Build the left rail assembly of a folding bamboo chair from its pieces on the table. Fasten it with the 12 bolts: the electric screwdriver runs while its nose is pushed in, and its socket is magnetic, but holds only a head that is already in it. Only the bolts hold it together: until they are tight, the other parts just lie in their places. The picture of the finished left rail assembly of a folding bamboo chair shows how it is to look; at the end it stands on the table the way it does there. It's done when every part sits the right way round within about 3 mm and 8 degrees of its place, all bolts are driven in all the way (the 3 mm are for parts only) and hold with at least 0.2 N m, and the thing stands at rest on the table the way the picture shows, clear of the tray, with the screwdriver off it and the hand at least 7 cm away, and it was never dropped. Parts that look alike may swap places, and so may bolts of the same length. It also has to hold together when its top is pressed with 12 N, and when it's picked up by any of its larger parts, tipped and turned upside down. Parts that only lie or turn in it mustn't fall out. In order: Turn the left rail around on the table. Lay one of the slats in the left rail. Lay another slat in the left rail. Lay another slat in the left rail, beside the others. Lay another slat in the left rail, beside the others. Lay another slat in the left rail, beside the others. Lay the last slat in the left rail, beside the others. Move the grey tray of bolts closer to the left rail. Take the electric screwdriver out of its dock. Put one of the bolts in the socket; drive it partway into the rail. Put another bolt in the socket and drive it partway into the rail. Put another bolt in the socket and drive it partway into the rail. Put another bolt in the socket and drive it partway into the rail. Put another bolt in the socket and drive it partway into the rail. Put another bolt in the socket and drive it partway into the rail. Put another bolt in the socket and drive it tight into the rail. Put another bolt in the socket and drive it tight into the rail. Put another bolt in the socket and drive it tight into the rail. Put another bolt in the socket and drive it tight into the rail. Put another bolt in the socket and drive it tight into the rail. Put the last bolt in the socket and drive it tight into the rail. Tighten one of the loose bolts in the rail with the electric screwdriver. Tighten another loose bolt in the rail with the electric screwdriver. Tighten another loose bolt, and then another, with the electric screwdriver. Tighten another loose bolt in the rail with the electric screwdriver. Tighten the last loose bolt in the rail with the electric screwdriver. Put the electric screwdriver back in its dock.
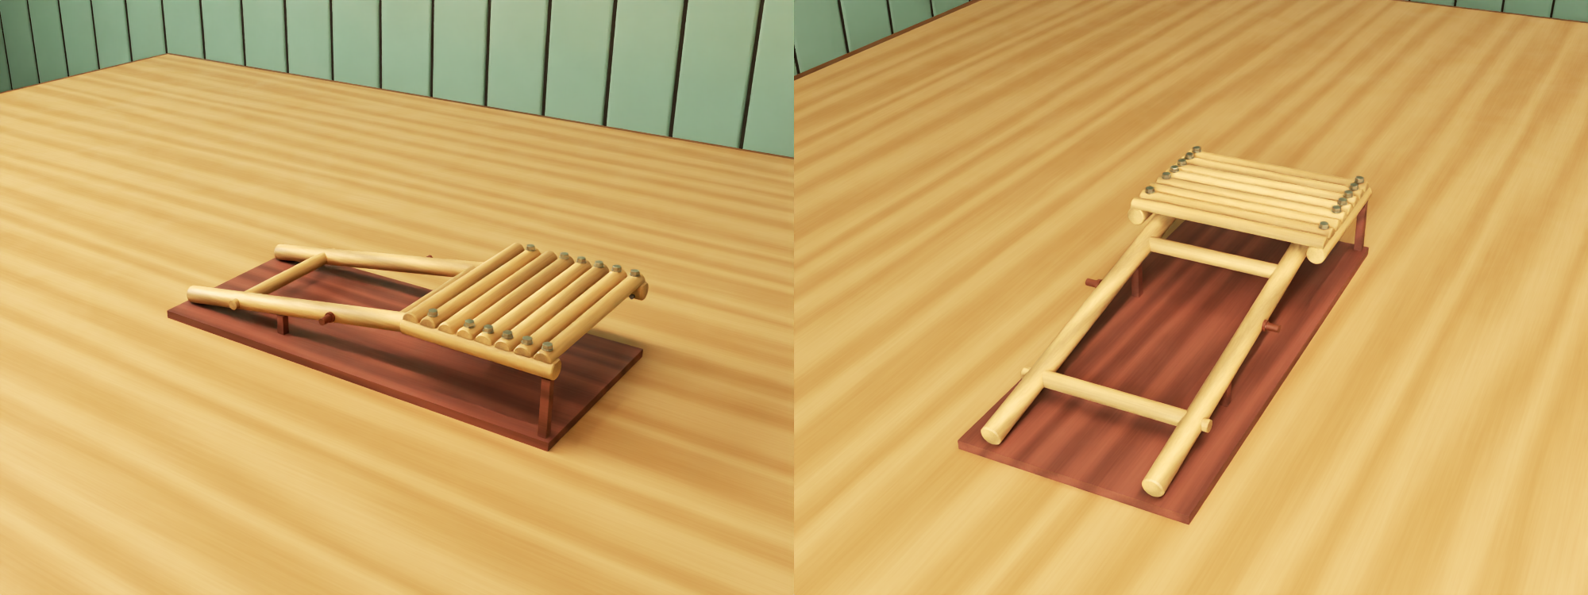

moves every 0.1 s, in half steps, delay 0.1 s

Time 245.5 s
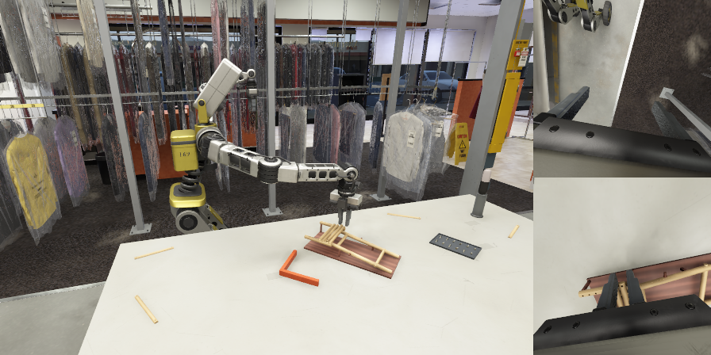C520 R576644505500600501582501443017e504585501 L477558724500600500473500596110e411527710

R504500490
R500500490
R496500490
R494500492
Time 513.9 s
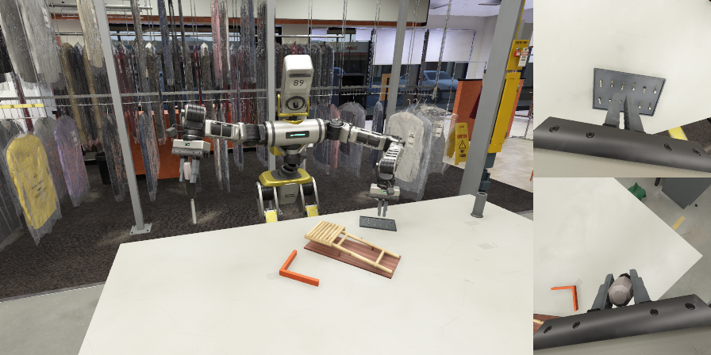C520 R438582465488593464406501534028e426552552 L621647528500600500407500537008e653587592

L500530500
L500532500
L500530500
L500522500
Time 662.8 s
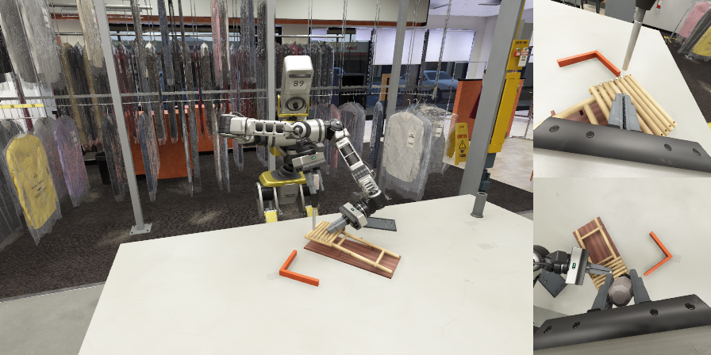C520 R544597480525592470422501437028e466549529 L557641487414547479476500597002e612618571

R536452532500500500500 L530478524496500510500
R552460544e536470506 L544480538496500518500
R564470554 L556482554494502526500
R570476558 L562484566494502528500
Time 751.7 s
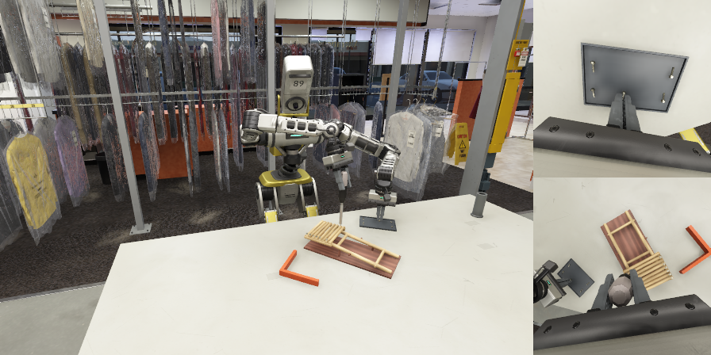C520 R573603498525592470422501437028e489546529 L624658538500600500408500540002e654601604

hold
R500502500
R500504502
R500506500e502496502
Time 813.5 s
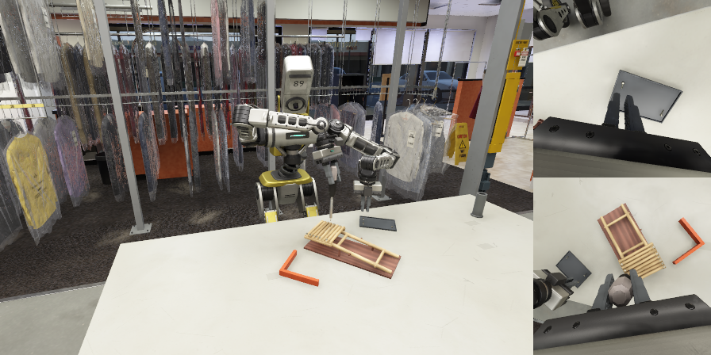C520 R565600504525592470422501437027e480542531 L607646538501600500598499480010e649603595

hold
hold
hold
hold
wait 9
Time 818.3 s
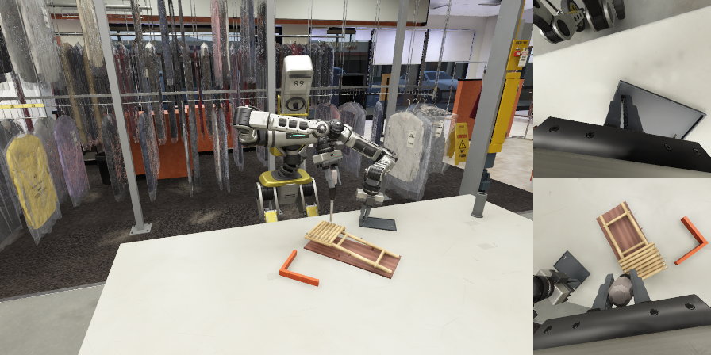C520 R565603504525592470422501437027e480543530 L607657540486599502597514482007e651606601

hold
L502504500500500500497
L504504500
L508504498
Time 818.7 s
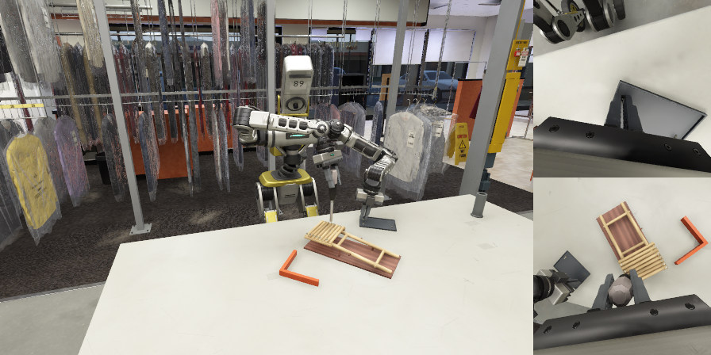C520 R565603504525592470422501437027e480543530 L607657540486599502597515482006e651606602

L510504498500500498507
L508504498
hold
L502504500500500500514
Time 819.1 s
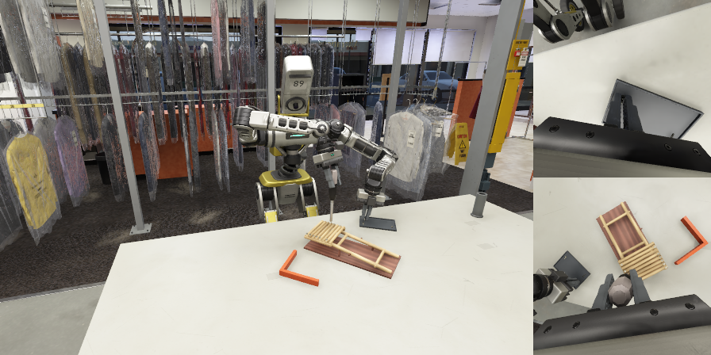C520 R565603504525592470422501437027e480543530 L608657540486599502597514482006e651606602

L502504500500500500504
L506506500500498498493
hold
L500504500
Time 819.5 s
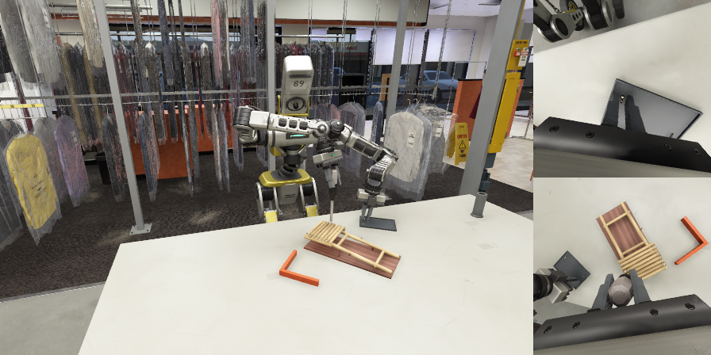C520 R565603504525592470422500437027e480543530 L608657540486599502597514482012e651606602

L500504498500500496500
L500504496498500490500
L498502492496500484500
L498502488496500482503
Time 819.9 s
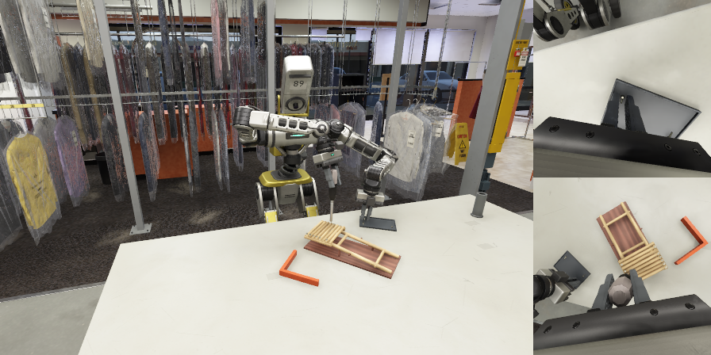C520 R565603504525592470422500437027e480543530 L608658539494600501598507482012e650607600

L498502490498500488503
L502502494498500494497
L500504498
L500504500
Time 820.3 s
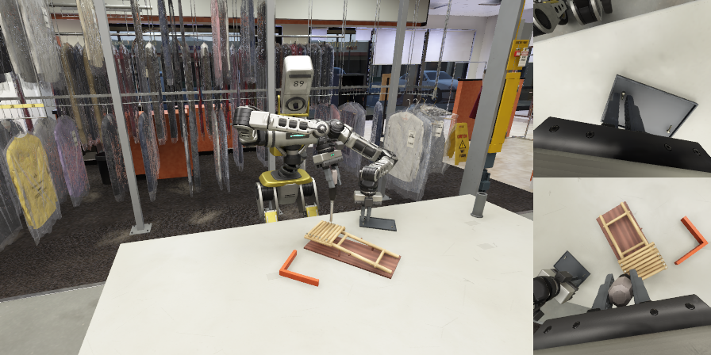C520 R565603504525592470422500437027e480543530 L608658538499600500598501482011e649607598

hold
L500504500500500500496
hold
L498504502500500500497
hold
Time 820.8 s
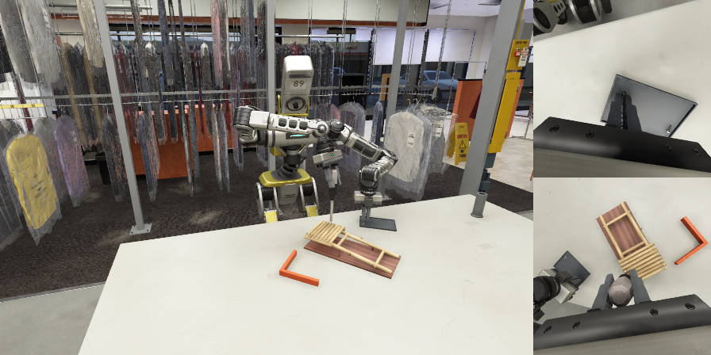C520 R565603504525592470422500437027e480543530 L608658538500600500598500482004e649607597

hold
hold
hold
L500504500500502500504
hold
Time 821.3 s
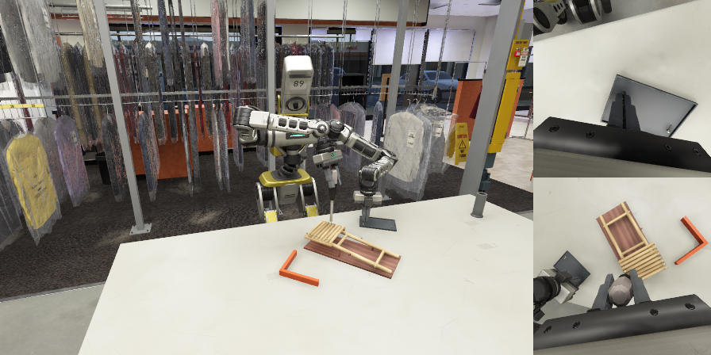C520 R565603504525592470422501437027e480543530 L608658538500600500598500482002e649607597

L500504500500500500500
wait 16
R502500498
hold
hold
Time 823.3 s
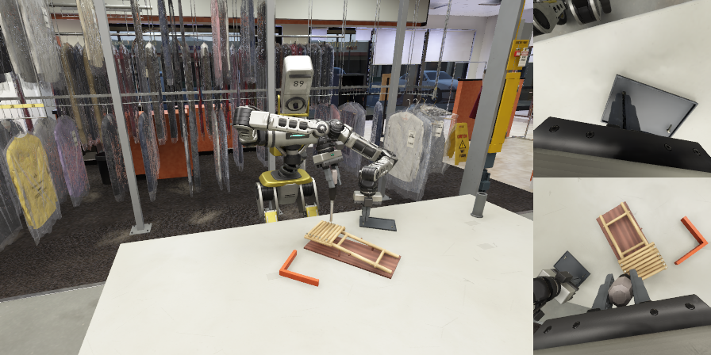C520 R565603504525592470422500437027e480543530 L608658538500600500598500482002e649607597

R500500500
R500502500
R500504500
R500504500
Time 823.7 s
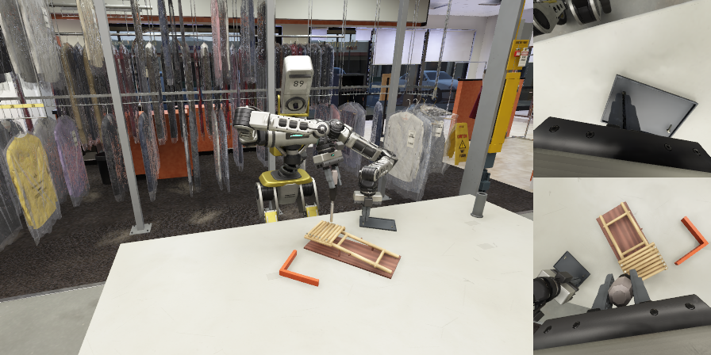C520 R565604504525592470422500437027e481544530 L608658538500600500598500482002e649607597

R500504500
hold
hold
hold
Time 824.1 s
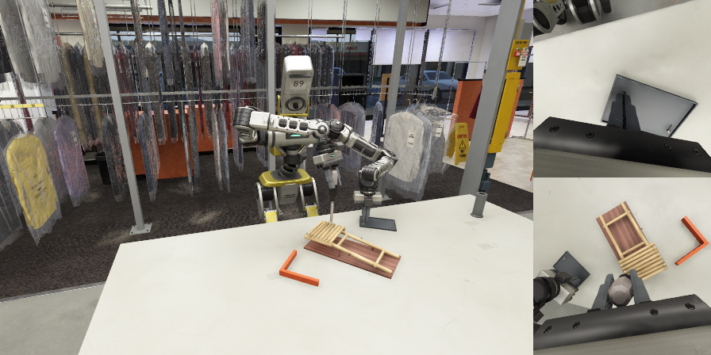C520 R565604504525592470422500437027e481544530 L608658538500600500598500482002e649607597

hold
hold
hold
hold
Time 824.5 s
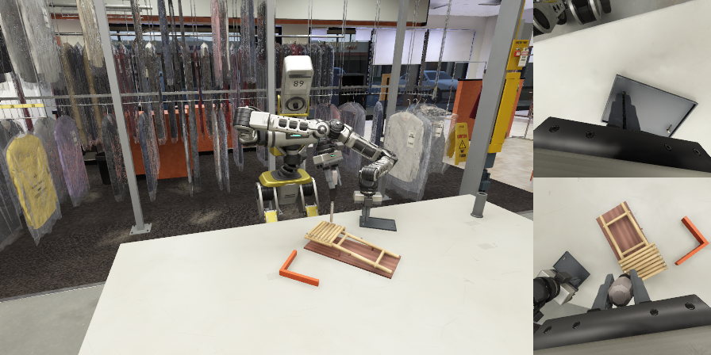C520 R565604504525592470422500437027e481544530 L608658538500600500598500482002e649607597

hold
hold
hold
hold
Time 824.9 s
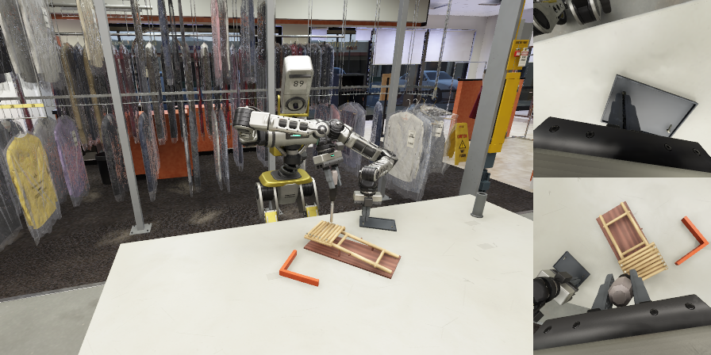C520 R565604504525592470422500437027e481544530 L608658538500600500598500482002e649607597

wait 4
R498504502
hold
R496504502
R498504500
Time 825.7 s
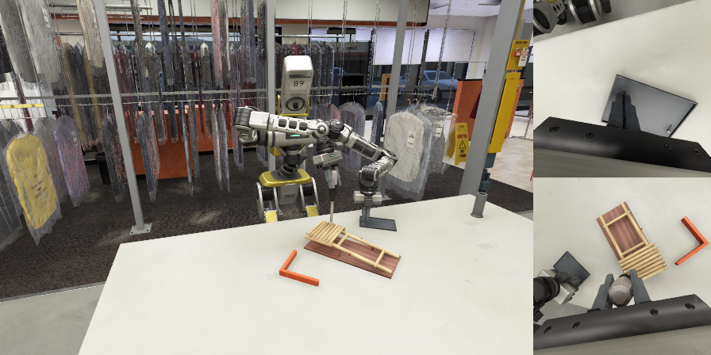C520 R565604504525592470422501437027e480544530 L608658538500600500598500482002e649607597

hold
R500502496
R502502498
R502502498
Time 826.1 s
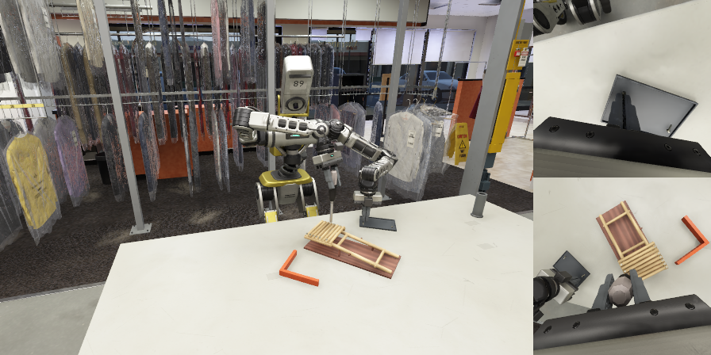C520 R565604504525592470422501437027e480544530 L608658538500600500598500482002e649607597

R502502500
R502502500
hold
R500502502
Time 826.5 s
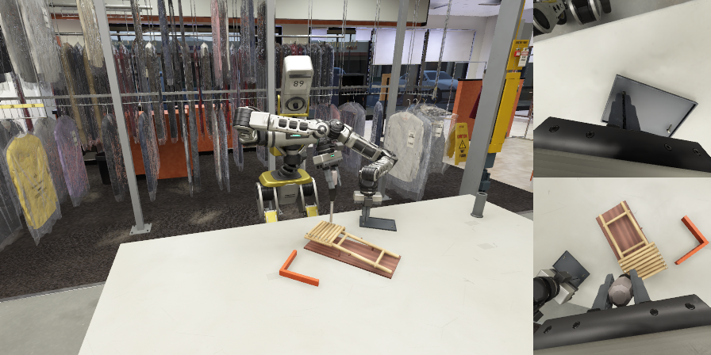C520 R565604504524592470422500437027e481544530 L608658538500600500598500482002e649607597

hold
hold
R500502500
R500502498
hold
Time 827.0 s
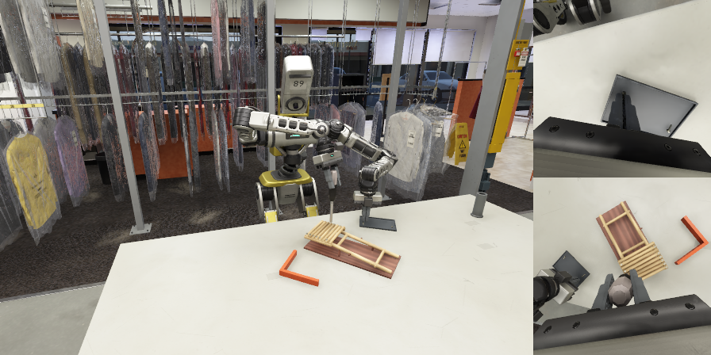C520 R565604504525592470422500437027e480544530 L608658538500600500598500482002e649607597

hold
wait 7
L500502500500498502500
L498494502500494504500
R500504498 L496484500498486508500
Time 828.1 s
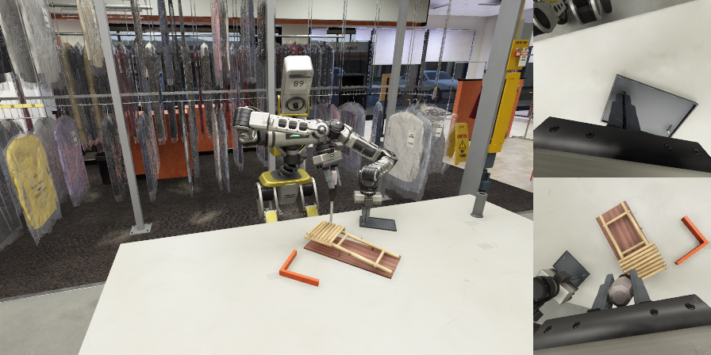C520 R565604504525592470422500437027e480544530 L608658538499600500599501483002e649607597

R500506500 L494470494498476514500
R500508500 L488464488500468522500
R500510500 L480468476502460530500
L474476464504452534500
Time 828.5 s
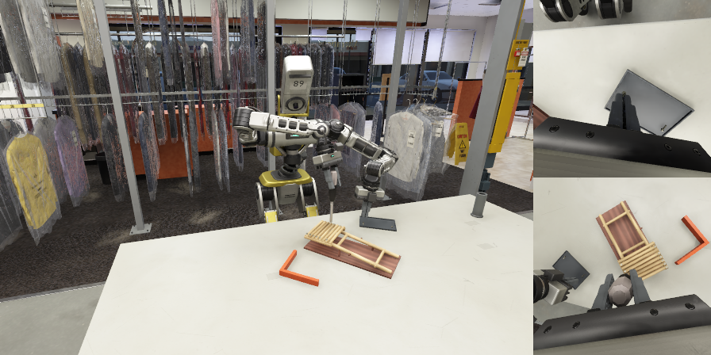C520 R565605504525592470422500437027e480544530 L605651535483599497598517508002e650606599

L470482454506448536500
L468486450508448536500
R500508500 L468486450512450538500
L468484450516452538500
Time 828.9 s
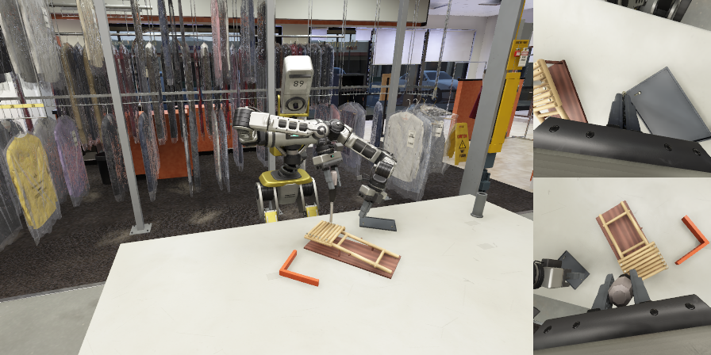C520 R565605504525592470422500437027e480544530 L599647526461592492583538542002e647609597

L468482452518454538500
L468482452520454540500
R500508500 L470482452524456542500
L470480452526460542500
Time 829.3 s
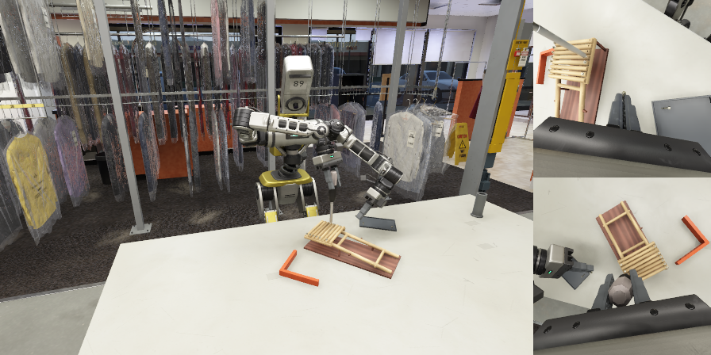C520 R565605504525592470422500437027e480544530 L592643515438578487548550572002e642612592

R500510498 L470480452530462540500
Re502498500 L470480452532464542500
L468482454534468542500
L466486458536470542500
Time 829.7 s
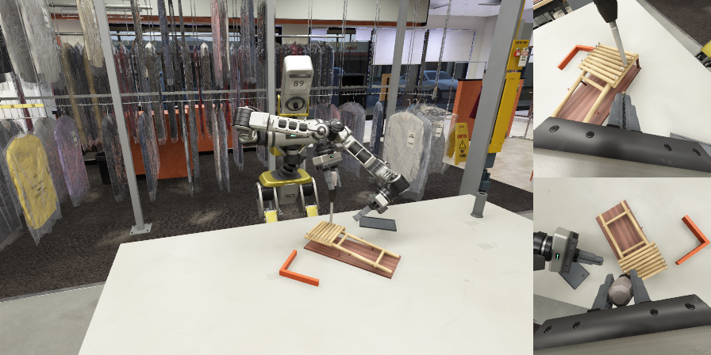C520 R565605504525592470422501437027e480544530 L585639504420558483509539592002e636615586

L460494464536472544500
R500508500 L456502472536476542500
L454508482532482534500
L460512488524486526500
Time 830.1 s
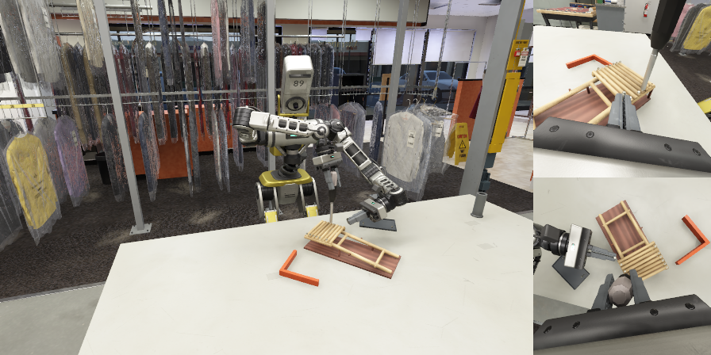C520 R565605504525592470422500437027e480543530 L575638497408533479480507598002e625620581

R502508500 L474516494512492514500
L486516496504498506500
L494514498
L498510498
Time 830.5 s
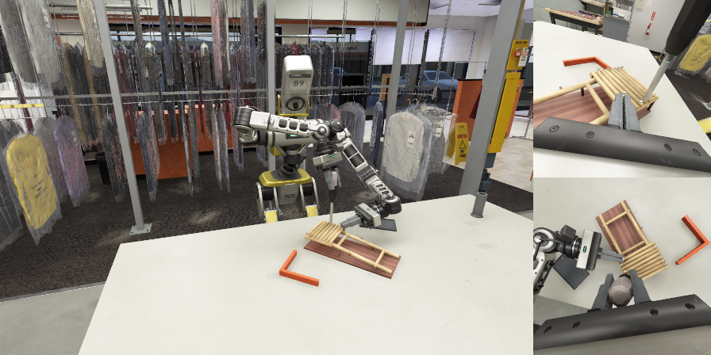C520 R565605504525592470422500437027e481543530 L571641496407527477476500597002e622622580

R500508498 L498510500
L500512500
R500508498
hold
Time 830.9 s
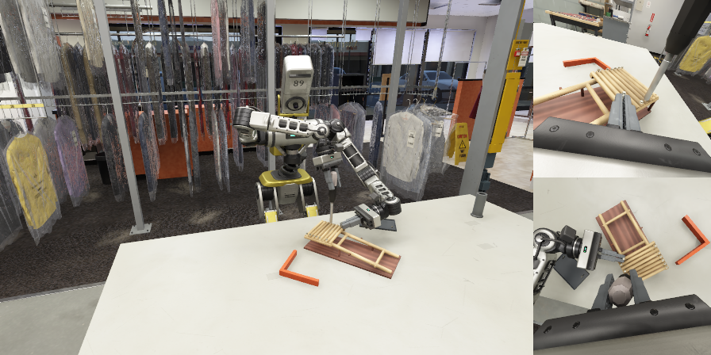C520 R565605504525592470422500437027e481544530 L571641496406526477476501597002e622622580

R500508498
hold
R500508498
hold
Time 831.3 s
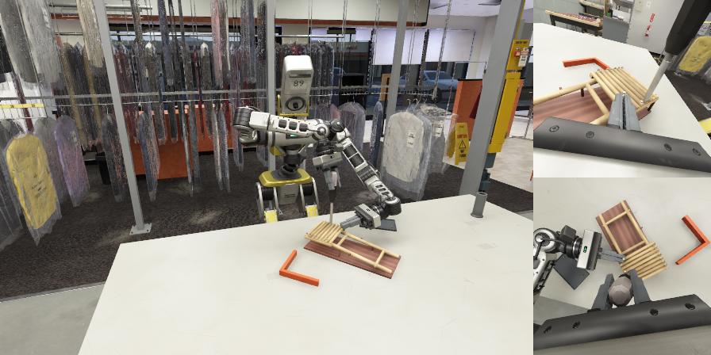C520 R565605504525592470422500437027e480544530 L571641496406526477476501597002e622622580

R500508498
hold
hold
R500508498
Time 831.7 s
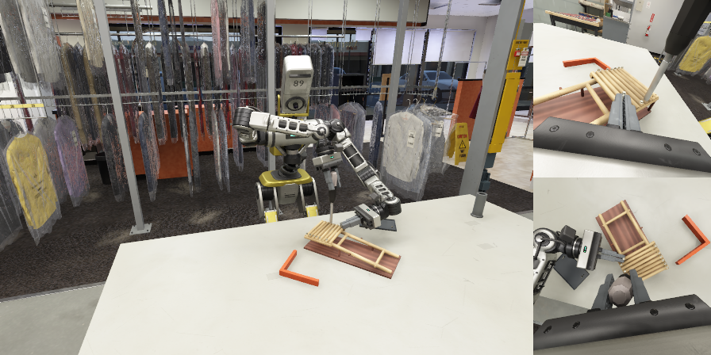C520 R565606504525592470422500437027e480544530 L571641496406526477476501597002e622622580

hold
hold
R500508498
hold
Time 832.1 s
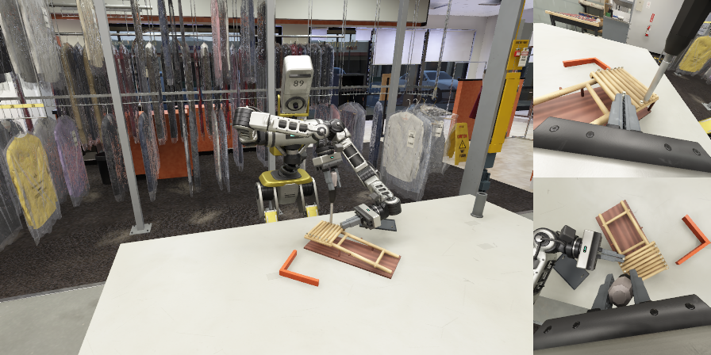C520 R565606504525592470422500437027e480544530 L571641496406526477476501597002e622622580

R500510498
hold
hold
hold
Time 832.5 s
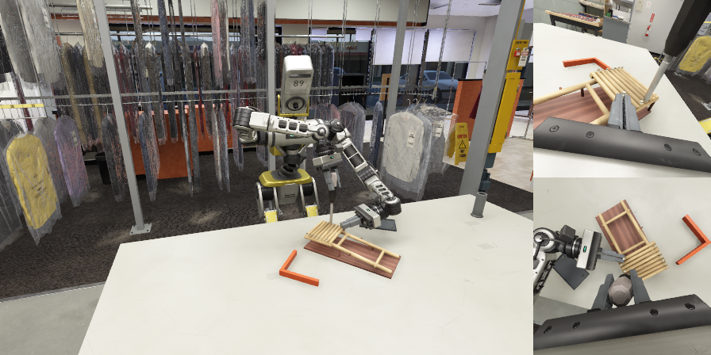C520 R565606504525592470422500437027e480544530 L571641496406526477476501597002e622622580

hold
hold
hold
hold
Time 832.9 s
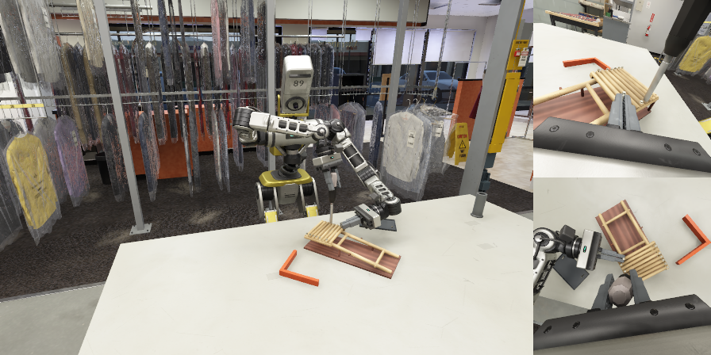C520 R565606504525592470422500437027e480544530 L571641496406526477476501597002e622622580

hold
hold
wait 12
R500506500
R500502500
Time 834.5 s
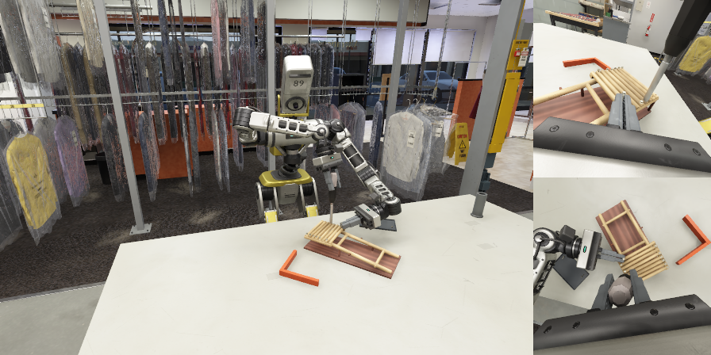C520 R565606504525592470422500437028e480544530 L571641496406526477476501597002e622622580

R500496498
R500490498
R500478498
R502458500 L500510502
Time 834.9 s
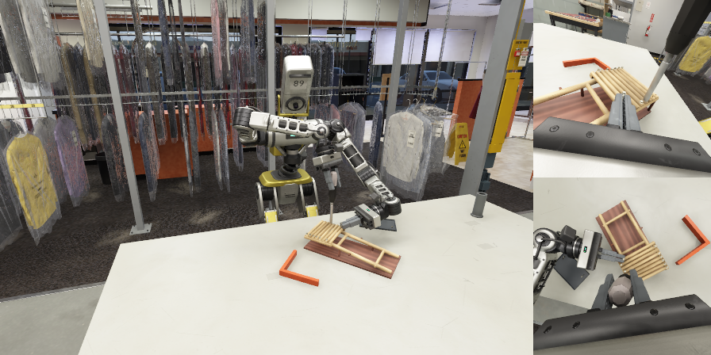C520 R565605504525592470422500437028e480544530 L571641496406526477477500597002e622622580

R506448502 L504502502
R516444506 L510494508502500498500
R528440514e526470516 L518484518500500502500
R542442522 L524476532498500508500
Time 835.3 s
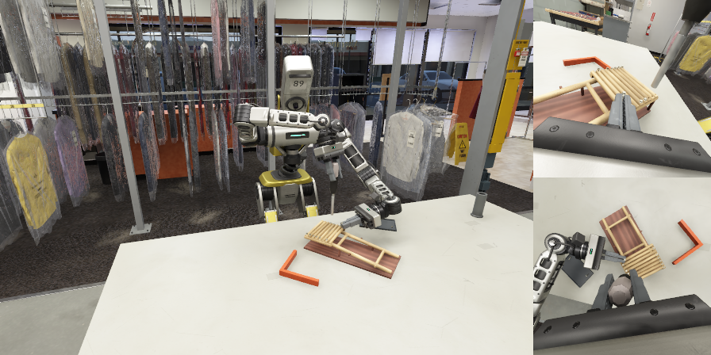C520 R567593505525592470422501437028e483538533 L572640497406527477476500597002e624623582

R556454528 L532474550496500512500e524522550
R558470530 L534476560496500514500
R550484526 L530478562498500514500
R538492520 L522478554498502512500
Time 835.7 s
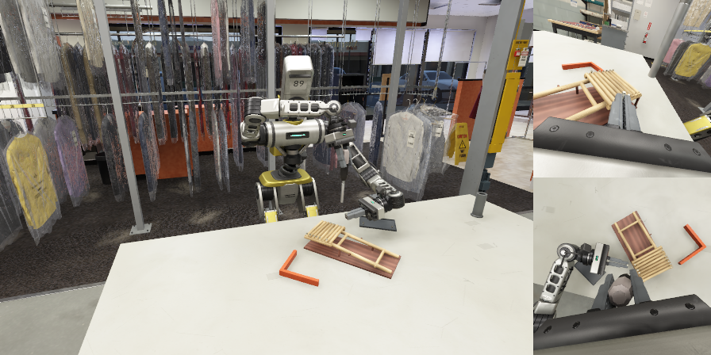C520 R577585510524592470422500437028e492535535 L578635506405519476476500597002e629626592

R526500512 L512482540
R514502506 L506490524498502504500
L502496508
L500498502500500500500
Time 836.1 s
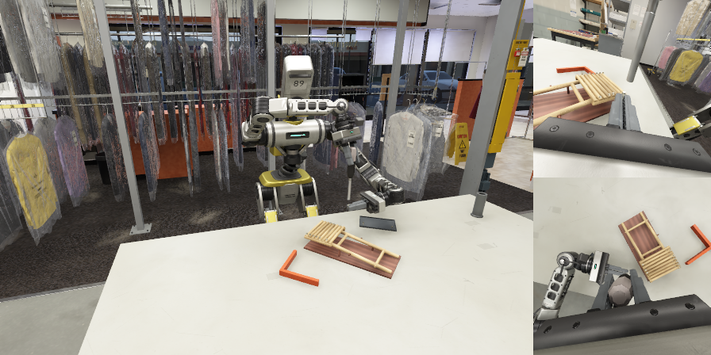C520 R584584514525592470422500437028e498535537 L582631515404513476476500597002e632628601

L498500500
hold
hold
hold
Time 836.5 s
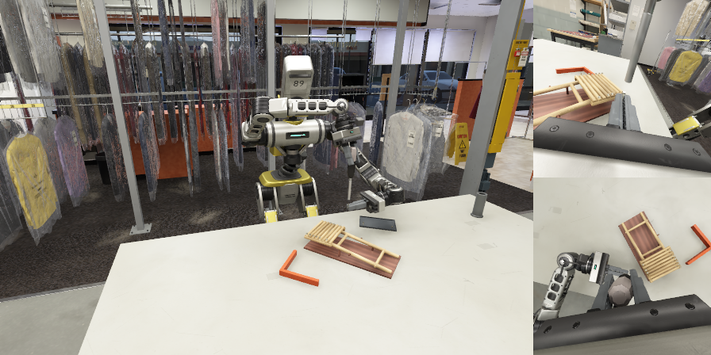C520 R584584514525592470422501437028e498535537 L581631516404513476476500597002e632628601

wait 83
R500504500
R500510500
R498518500
R498522500
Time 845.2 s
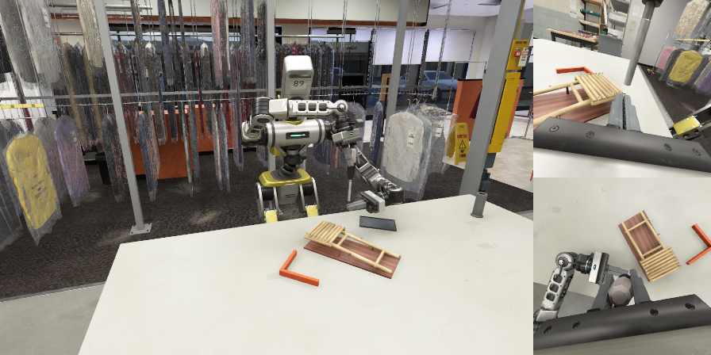C520 R584587514525592470422501437028e498536536 L581631516404513476476500597002e632628601

R498518500e500502500
R500510500
R500508500
R500510500
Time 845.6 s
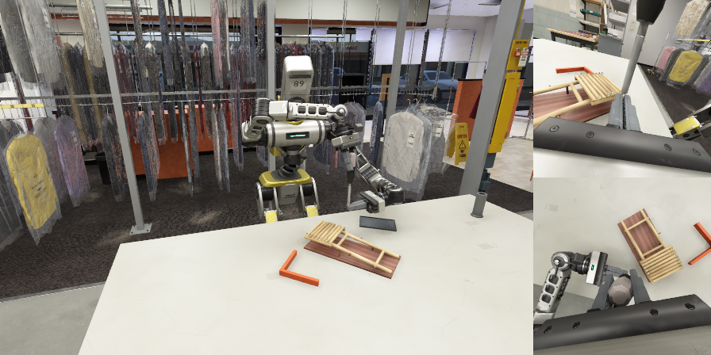C520 R584590513525592470422500437028e498537536 L581631516404514476476500597002e632628601

R500512500 L500496500
R500512500
R500514500
R500514500
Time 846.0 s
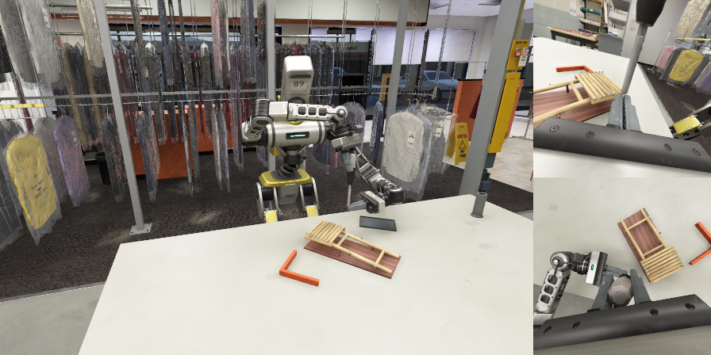C520 R584591513525592470422501437028e498537536 L582632516404514476476500597002e632628601

hold
R500506500
R500500500
R498494500
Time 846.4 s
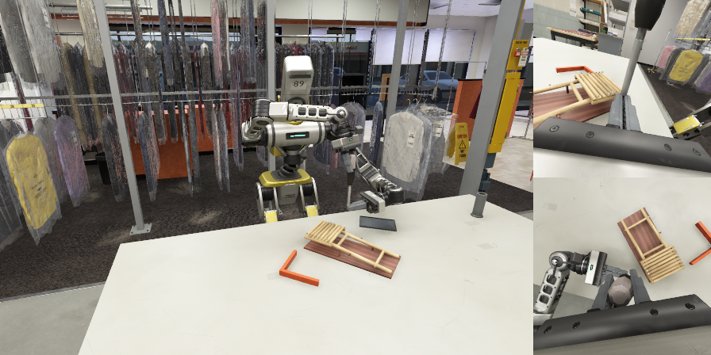C520 R584591513525592470422501437028e498538535 L582632516404514477476500597002e632628601

R498492500 L500496500
R498492500
R500494500
hold
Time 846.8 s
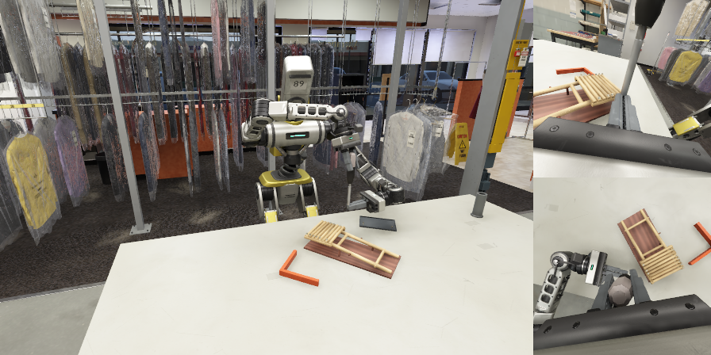C520 R583590513525592470422501437028e498537536 L581631516404513476476500597002e632628601

hold
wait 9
L500504500500500500515
L500504500500500500512
hold
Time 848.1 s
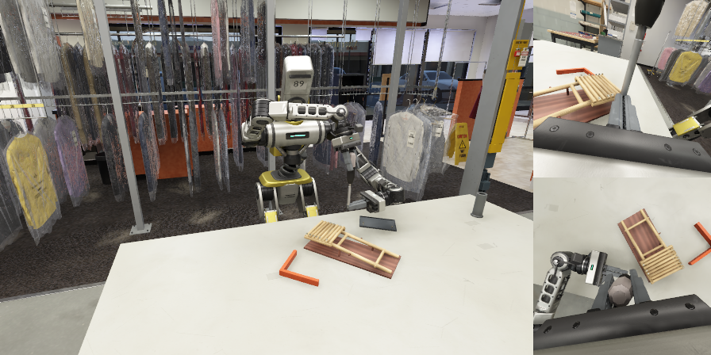C520 R583590513525592470422501437028e498537536 L582631515404513476476500597016e632628601

hold
L502500502
L510500502
L520498504502500498500
